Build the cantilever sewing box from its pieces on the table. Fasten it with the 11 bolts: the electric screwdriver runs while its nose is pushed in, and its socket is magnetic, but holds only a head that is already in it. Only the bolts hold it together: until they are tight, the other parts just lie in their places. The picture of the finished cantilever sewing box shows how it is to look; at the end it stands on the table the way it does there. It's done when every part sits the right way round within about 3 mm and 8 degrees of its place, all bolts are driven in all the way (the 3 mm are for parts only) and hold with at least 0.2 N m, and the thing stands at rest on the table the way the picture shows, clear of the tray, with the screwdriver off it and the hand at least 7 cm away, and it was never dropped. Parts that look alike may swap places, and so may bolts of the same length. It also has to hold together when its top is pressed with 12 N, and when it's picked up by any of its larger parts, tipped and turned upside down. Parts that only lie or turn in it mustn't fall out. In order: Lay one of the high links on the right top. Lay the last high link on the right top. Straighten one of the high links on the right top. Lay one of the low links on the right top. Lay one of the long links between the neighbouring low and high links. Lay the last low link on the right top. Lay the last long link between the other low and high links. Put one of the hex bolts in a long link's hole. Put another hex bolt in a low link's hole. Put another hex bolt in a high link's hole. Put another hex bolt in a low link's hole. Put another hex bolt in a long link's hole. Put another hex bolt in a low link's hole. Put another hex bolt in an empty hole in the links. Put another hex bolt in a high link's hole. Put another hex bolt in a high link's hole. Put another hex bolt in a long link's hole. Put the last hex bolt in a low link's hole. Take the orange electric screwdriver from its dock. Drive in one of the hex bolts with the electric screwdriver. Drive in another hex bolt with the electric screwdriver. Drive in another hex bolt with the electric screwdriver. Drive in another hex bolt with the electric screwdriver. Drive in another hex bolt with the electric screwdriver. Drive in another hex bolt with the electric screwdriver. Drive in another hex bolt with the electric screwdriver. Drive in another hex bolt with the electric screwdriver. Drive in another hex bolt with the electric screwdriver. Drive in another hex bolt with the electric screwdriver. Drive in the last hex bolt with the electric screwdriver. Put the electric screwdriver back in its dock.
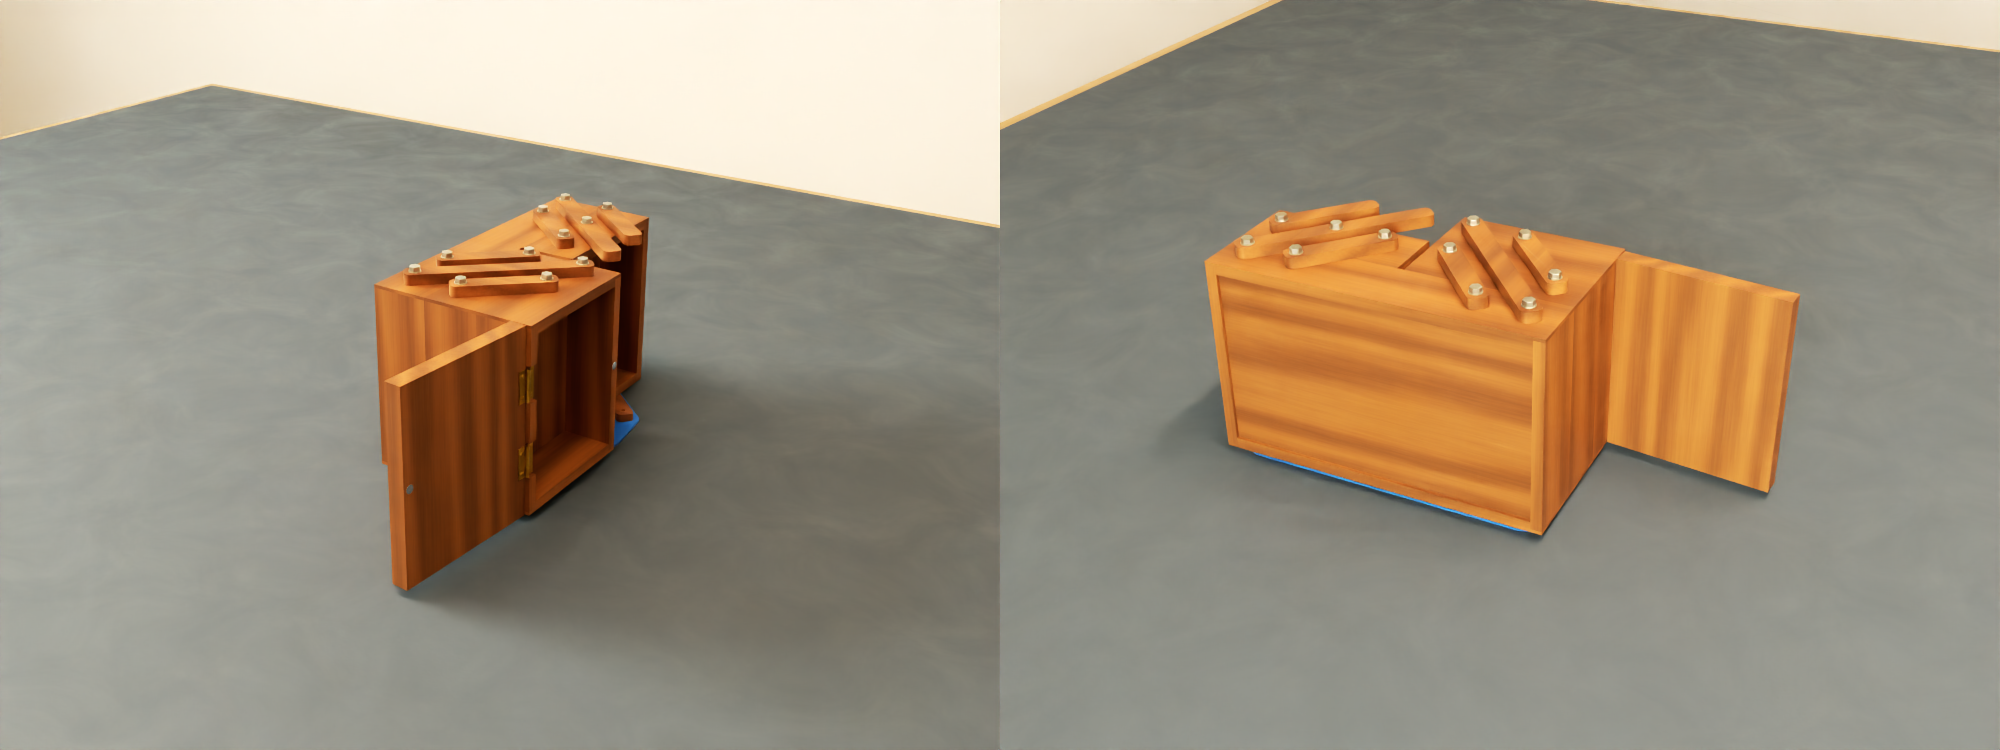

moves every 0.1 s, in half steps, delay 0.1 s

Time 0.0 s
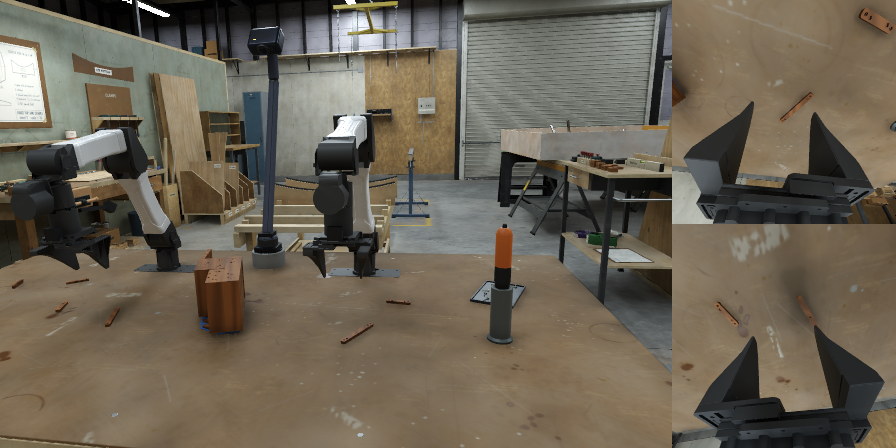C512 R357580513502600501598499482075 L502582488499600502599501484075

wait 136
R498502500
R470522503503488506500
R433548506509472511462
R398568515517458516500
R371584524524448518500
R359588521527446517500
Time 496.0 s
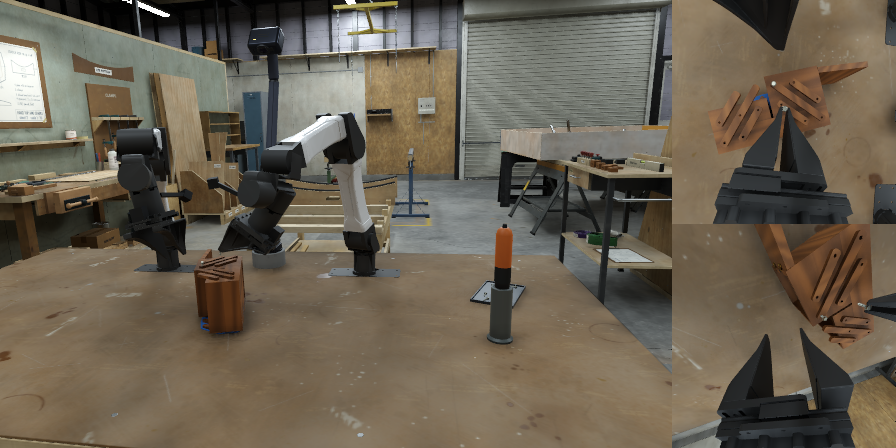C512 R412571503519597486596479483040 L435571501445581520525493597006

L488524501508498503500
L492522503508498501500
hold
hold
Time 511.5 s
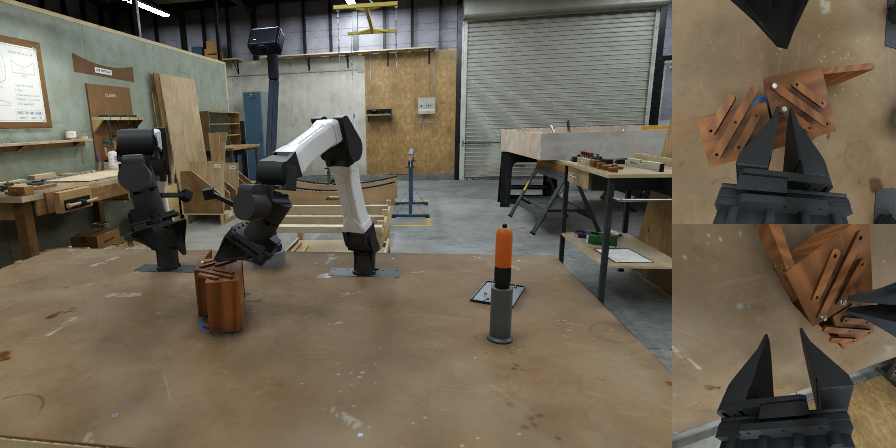C512 R412572503519597486596479483040 L434573500444580522524491597014

L560466498486492495500
L592476501485486491500
L626488510485480487505
L651506522488474483500
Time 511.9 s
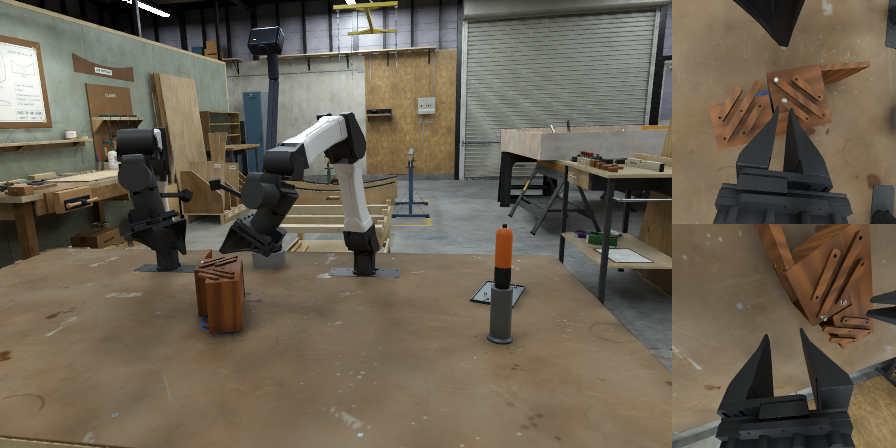C512 R412572503519597486596479483040 L441569500444581516519494598014

L664516527490470479500
L670526534492468475500
L671532538496466474505
L671540540501464472497
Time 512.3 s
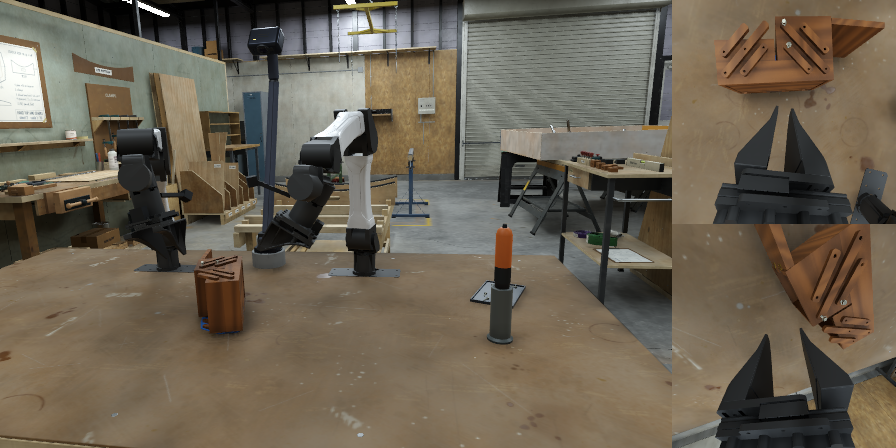C512 R412572503519597486596479483040 L466571502449586502500498600019

L669544540503460470500
L665544539503458468500
L659542541505458468500
L655538539505456468500
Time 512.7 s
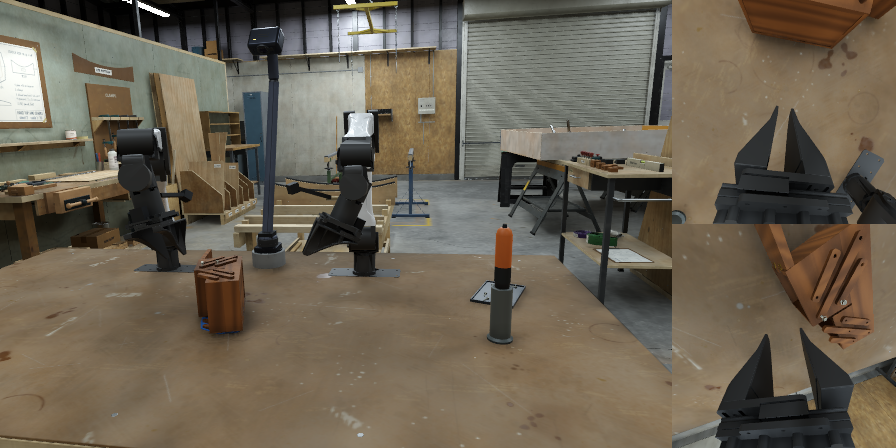C512 R412572503519597486596479483040 L486576505459591493479498598016

L657538537507454471500
L657542539513454471500
L657548541519456474500
L660542531517458473500
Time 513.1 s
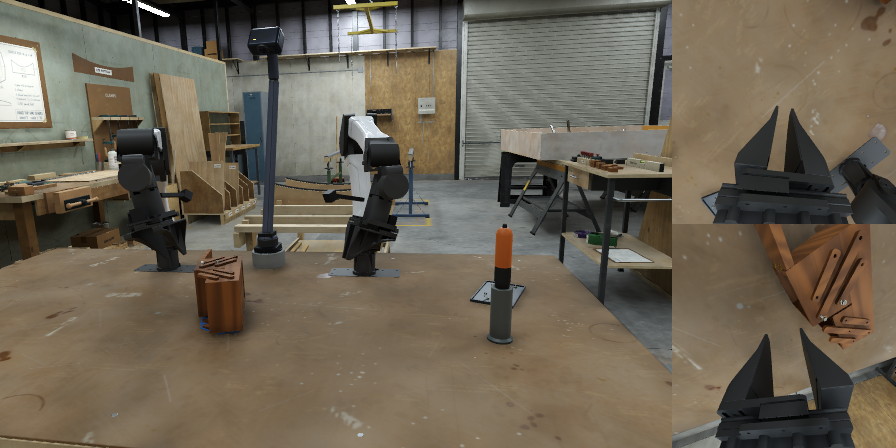C512 R412572503519597486596479483040 L509580508473595486454500589016

L665534519513460473500
L667532514513462473500
L668530512514464475500
L670526508512468475500
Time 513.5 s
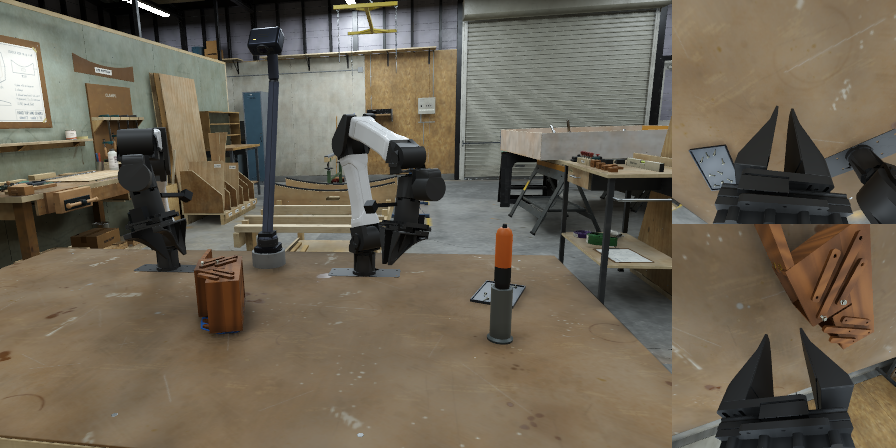C512 R412572503519597486596479483040 L530585512484598489434498575016

L674526508512472477500
L674530512514476479500
L673538514516478483500
L671542514515480485500
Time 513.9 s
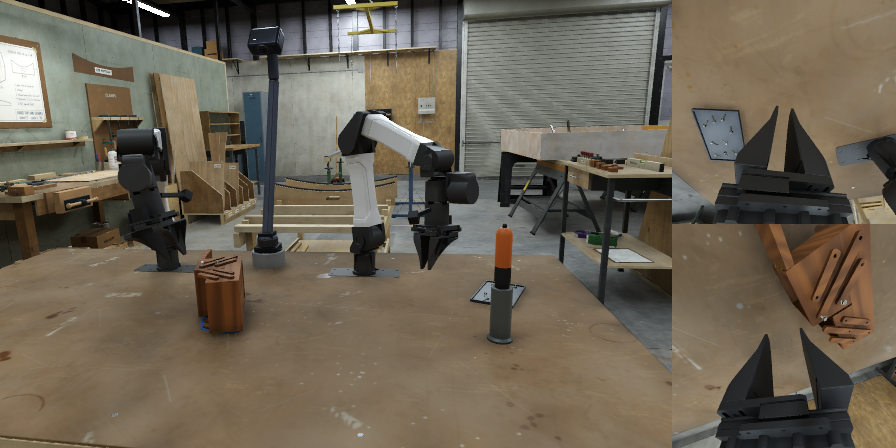C512 R412572503519597486596479483040 L553589514493600494422498562016

L670544512513482485500
L654546512509486487500
L636548509507488489500
L608548508505492492500
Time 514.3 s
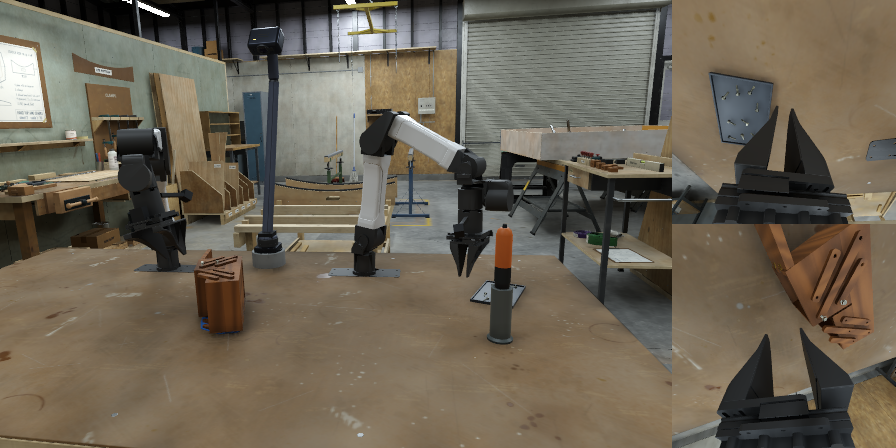C512 R412572503519597486596479483040 L575595516497600500415497553016

L578544503505496494500
L546544504504500498500
L517542510506502501500
L503536510506502503500
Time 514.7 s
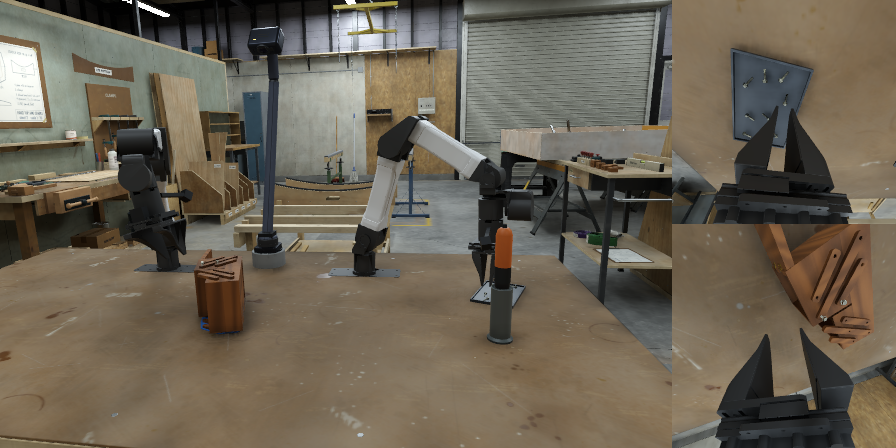C512 R412572503519597486596479483040 L584602517497600502413496549016

L499532512
hold
hold
hold
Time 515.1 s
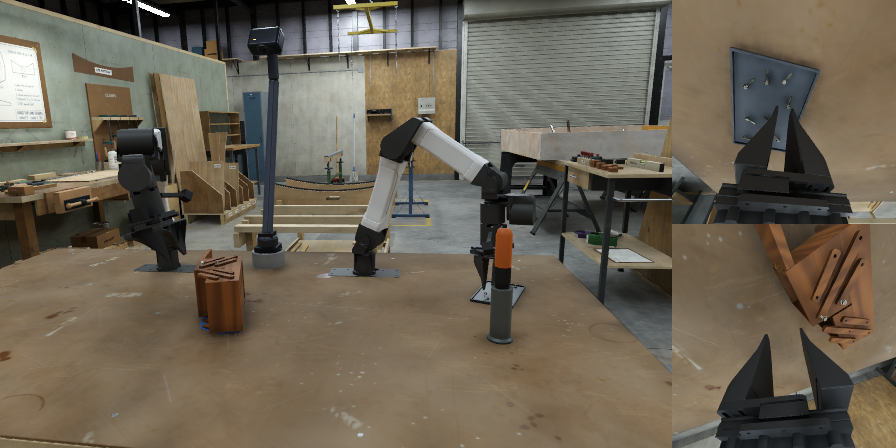C512 R412572503519597486596479483040 L584604517497600503413496549016

hold
hold
hold
hold
hold
L497518512
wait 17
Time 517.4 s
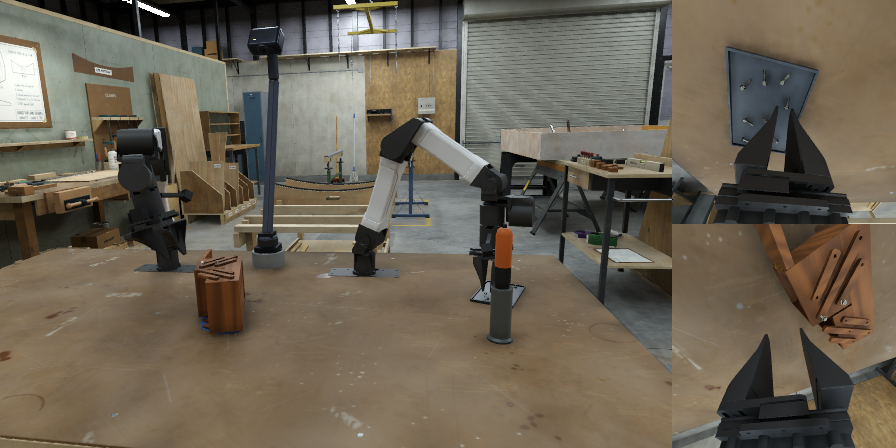C512 R412572503519597486596479483040 L584604517497600503413496549016

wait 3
L497518506504502504500
L498520502503500506500
L496522502
L496524502
L496520502503500506500
L496518502
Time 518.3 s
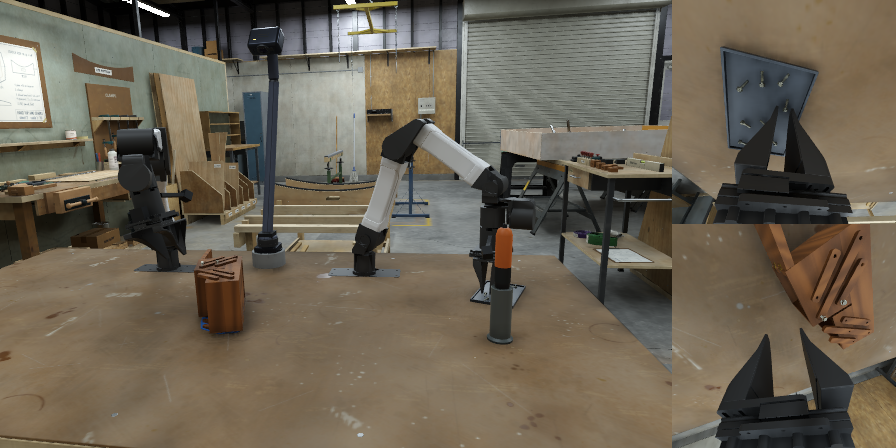C512 R412572503519597486596479483040 L584606517495600504413494549016

L496520502504500504500
L496520504504500504500
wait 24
L498518502
L498508502502500502500
L500500500500500500484
hold
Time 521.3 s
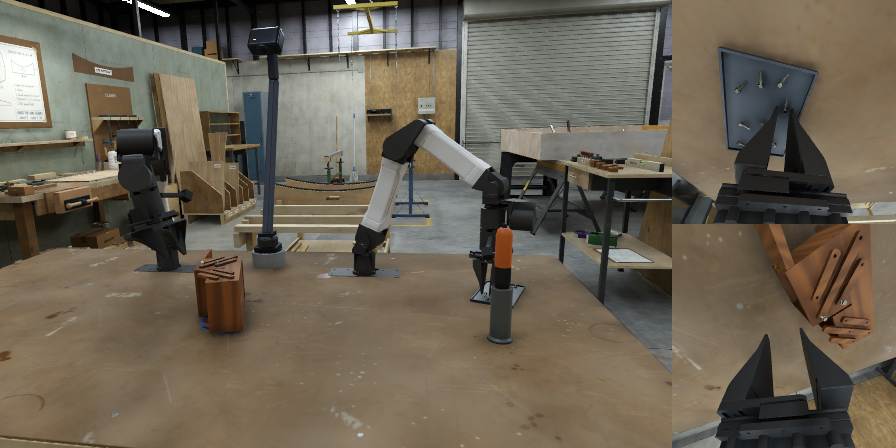C512 R412572503519597486596479483040 L584606517495600504413493549006

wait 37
L500498498
L502490496496500496500
L507478495495500493500
L507472495495500491500
L507466495493500489500
L505456494493504489500
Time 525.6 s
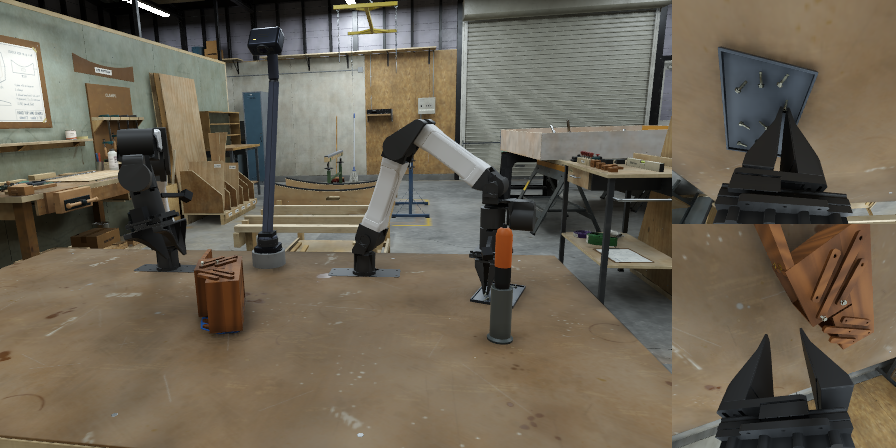C512 R412572503519597486596479483040 L584605517496600503413494549006

L498448498493510491500
L477448492489520491500
L451448487485532491500
L417444484479546486500
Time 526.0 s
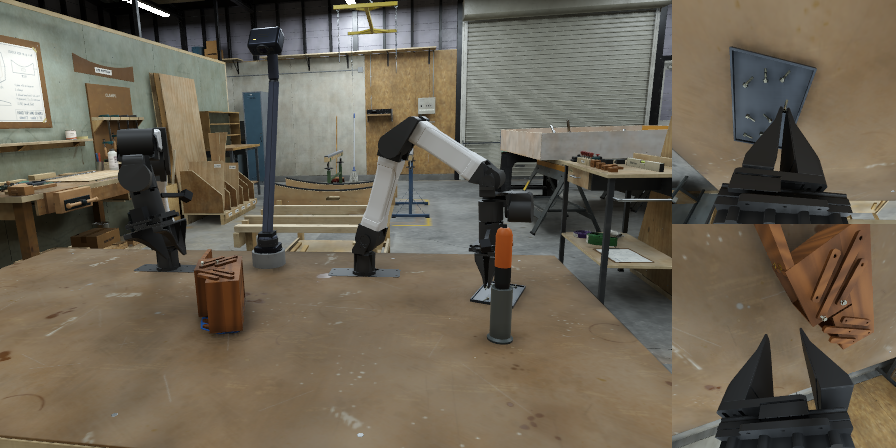C512 R412572503519597486596479483040 L584600516500600500415500553006

L381442485475560484500
L357446487474572479500
L348452488470582475500
L348460494469592471500
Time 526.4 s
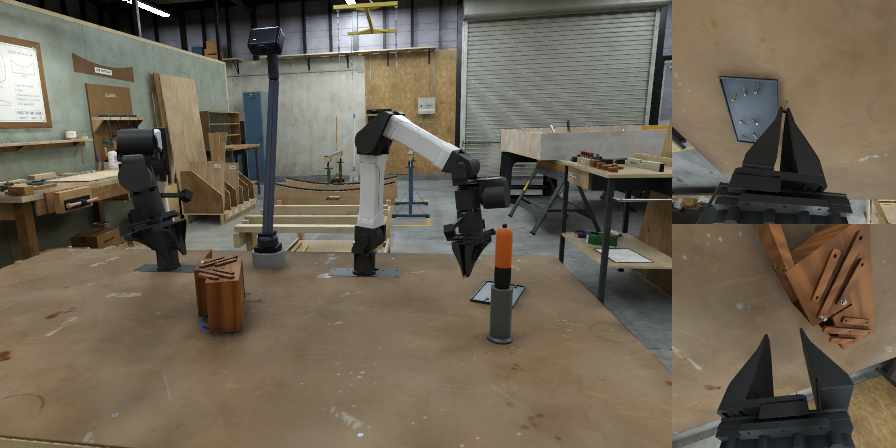C512 R412572503519597486596479483040 L566593515507599490432512573006

L348468498469600469500
L348472498467608467500
L348472496465616465500
L348472492461622462500
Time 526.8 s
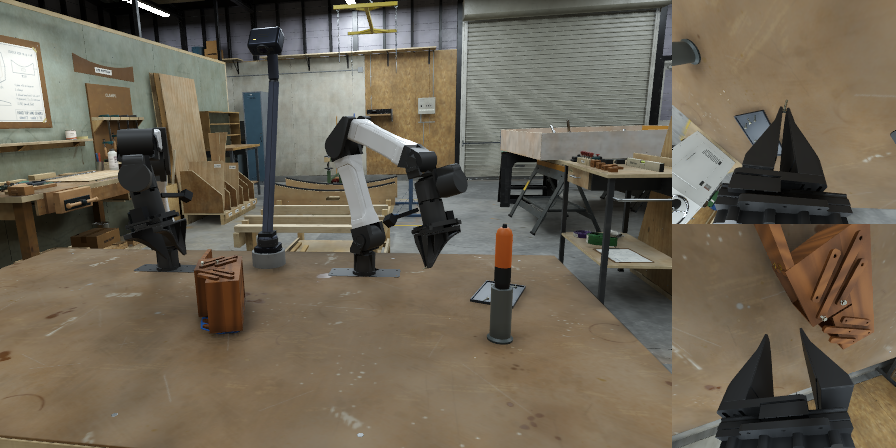C512 R412572503519597486596479483040 L541587515514594468481534592006

L352472490459624462500
L356474489455626462500
L360476489455626464500
L365474487451626463500
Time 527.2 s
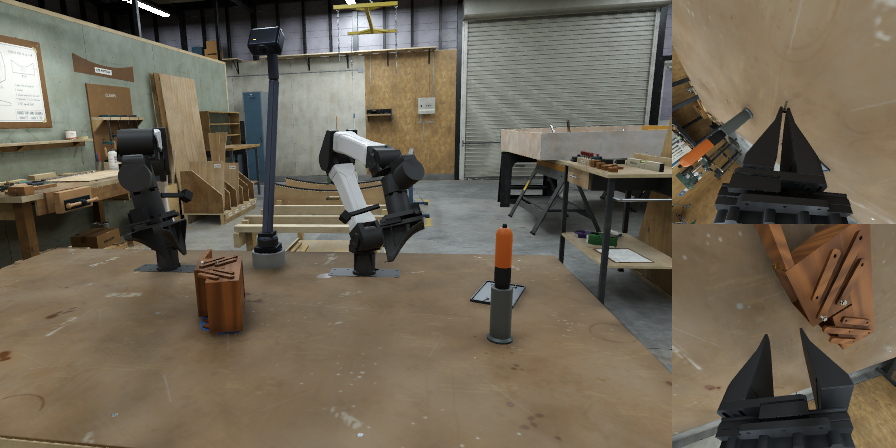C512 R412572503519597486596479483040 L523583514506585447532548581006

L369472486449626465500
L369466484443624467500
L365462483437624468500
L359460481433622470500
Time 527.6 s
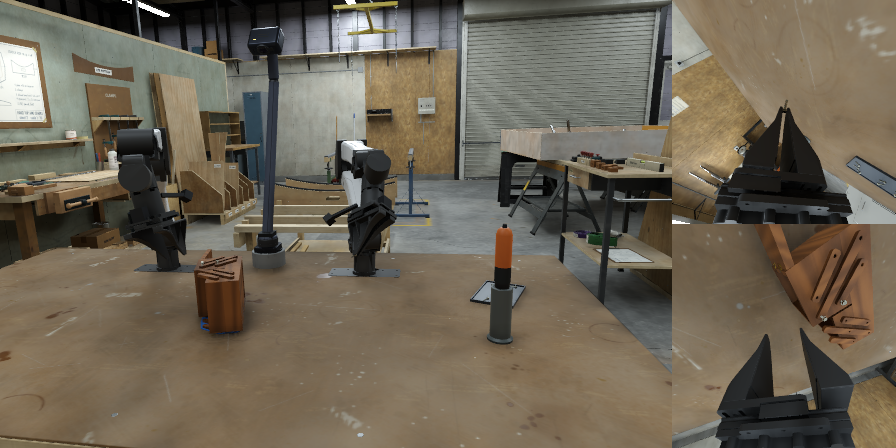C512 R412572503519597486596479483040 L502579513478570432578554531006

L351458478426620473500
L343454477422618477500
L339450479415612480500
L335442481411606486500
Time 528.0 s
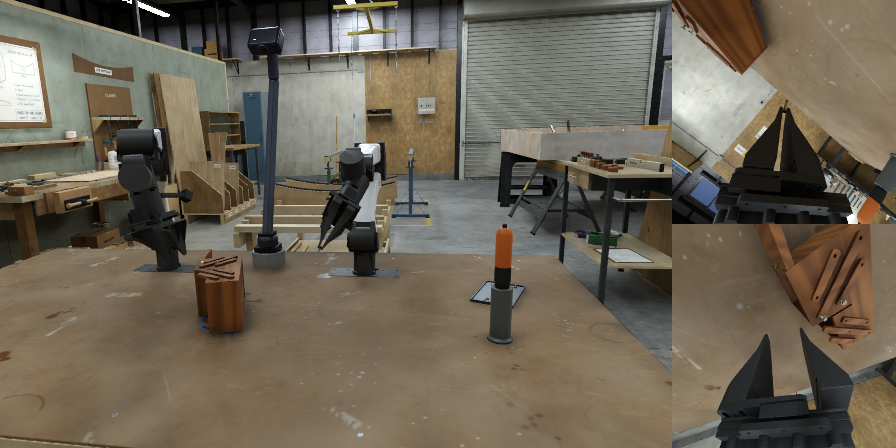C512 R412572503519597486596479483040 L484574512450555433584548477006

L331438484410600492500
L329430484410592498500
L325422484409584506500
L324432490417574510500
